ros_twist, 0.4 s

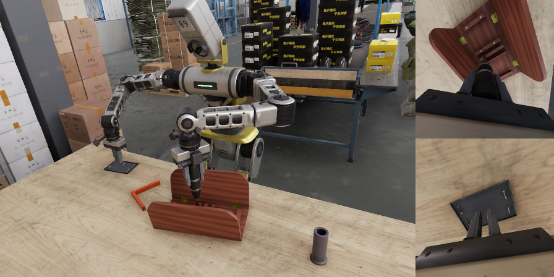R 331 -413 803, 0 0 -100, 2 -100 0, 14. L 489 179 954, 1 0 -100, -88 48 -1, 38. Base. Camera 1087 664 1462, -74 -52 -43, -53 84 -10

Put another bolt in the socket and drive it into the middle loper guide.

right_twist: {linear: {x: 0.000, y: 0.000, z: 0.000}, angular: {x: 0.00, y: 0.00, z: 0.00}}
right_gripper: {position: 0.014}
left_twist: {linear: {x: -0.002, y: 0.002, z: -0.005}, angular: {x: 0.00, y: 0.00, z: 0.00}}
left_gripper: {position: 0.000}
cmd_vel: {linear: {x: 0.000, y: 0.000}, angular: {z: 0.000}}
